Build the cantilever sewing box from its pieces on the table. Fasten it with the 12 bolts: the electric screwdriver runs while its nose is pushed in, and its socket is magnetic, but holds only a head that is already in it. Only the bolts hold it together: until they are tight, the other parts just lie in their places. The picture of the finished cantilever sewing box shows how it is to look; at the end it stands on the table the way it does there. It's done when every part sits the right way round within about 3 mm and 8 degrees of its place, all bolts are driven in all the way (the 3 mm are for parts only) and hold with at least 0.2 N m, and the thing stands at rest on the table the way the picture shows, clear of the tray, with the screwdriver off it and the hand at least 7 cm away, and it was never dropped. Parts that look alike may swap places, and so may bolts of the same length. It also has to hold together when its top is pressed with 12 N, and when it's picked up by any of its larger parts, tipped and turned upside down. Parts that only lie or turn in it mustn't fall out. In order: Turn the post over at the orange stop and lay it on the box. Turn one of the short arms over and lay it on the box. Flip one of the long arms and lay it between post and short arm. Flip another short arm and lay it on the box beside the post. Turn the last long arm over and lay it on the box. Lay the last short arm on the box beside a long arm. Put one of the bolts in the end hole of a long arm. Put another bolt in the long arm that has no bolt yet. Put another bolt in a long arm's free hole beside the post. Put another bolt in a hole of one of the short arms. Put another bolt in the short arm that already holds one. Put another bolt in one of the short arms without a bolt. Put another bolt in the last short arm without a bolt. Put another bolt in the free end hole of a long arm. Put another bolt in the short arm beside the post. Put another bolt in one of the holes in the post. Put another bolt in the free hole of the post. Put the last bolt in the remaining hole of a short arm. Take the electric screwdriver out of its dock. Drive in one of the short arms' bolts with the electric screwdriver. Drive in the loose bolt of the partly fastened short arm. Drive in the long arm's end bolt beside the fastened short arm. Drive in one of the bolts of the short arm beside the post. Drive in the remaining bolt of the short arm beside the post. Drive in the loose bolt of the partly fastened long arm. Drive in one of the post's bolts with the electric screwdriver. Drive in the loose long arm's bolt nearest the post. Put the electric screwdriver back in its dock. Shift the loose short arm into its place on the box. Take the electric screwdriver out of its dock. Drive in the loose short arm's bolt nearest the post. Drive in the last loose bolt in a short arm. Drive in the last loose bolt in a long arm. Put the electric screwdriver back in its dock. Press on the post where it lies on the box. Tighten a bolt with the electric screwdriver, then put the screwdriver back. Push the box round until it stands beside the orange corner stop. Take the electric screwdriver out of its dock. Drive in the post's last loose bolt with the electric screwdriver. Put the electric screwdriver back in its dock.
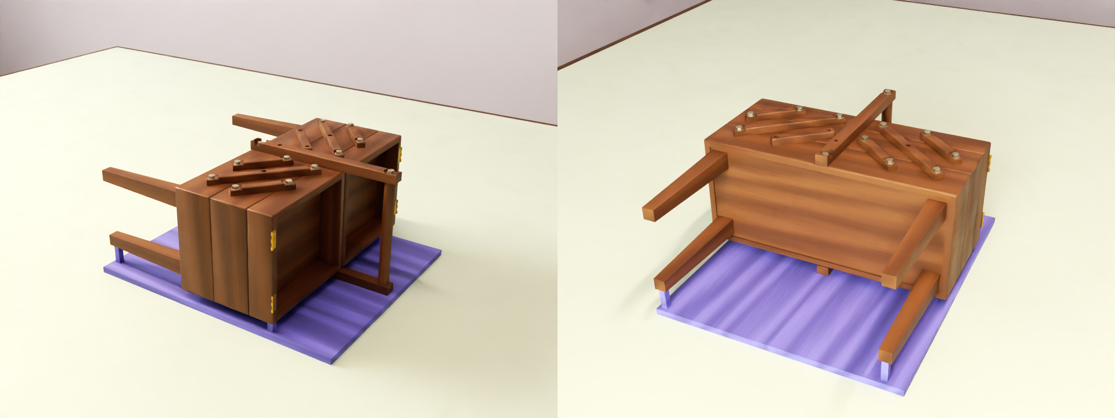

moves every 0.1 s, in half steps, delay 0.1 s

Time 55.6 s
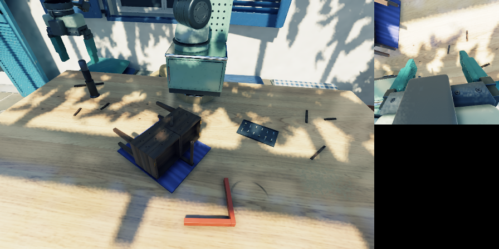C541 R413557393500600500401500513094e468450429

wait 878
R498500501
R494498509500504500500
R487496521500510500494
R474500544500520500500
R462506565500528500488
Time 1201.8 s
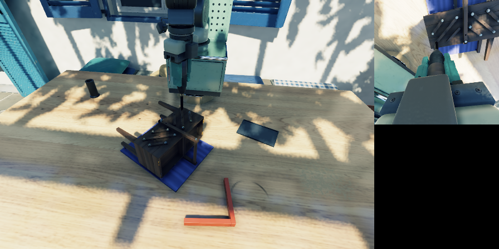C541 R497567377500600500440500420032e498443426

R500508500
hold
hold
hold
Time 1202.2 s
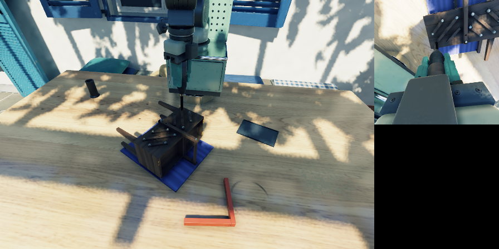C541 R497567377500600500440500420032e498443425

hold
hold
hold
hold
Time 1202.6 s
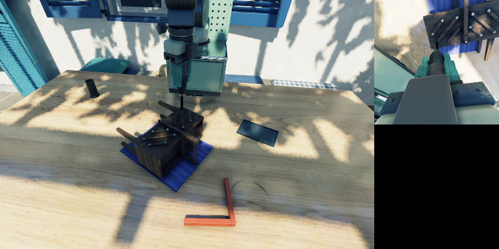C541 R497567377500600500440500420032e498443425

hold
hold
hold
hold
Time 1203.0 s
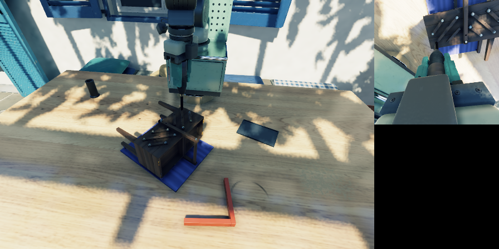C541 R497567377500600500440500420032e498443425

hold
hold
R500506500
hold
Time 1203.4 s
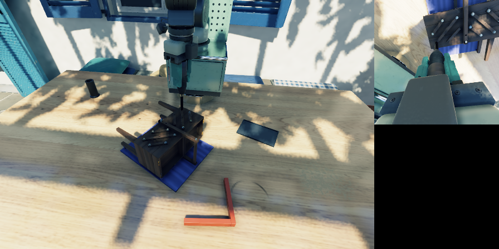C541 R497567377500600500440500420032e498443425

R500506500
R500506500
R500508500
hold
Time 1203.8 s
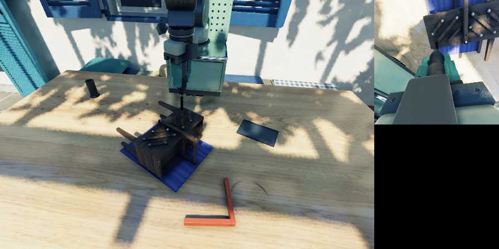C541 R497568377500600500440500420032e498443425

hold
hold
hold
hold
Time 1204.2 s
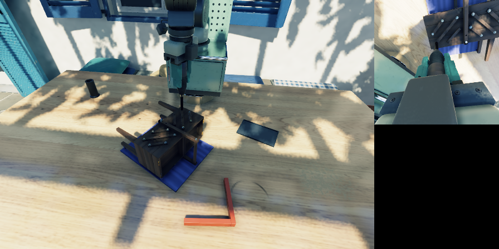C541 R497568377500600500440500420032e498443425

hold
R500506500
hold
hold
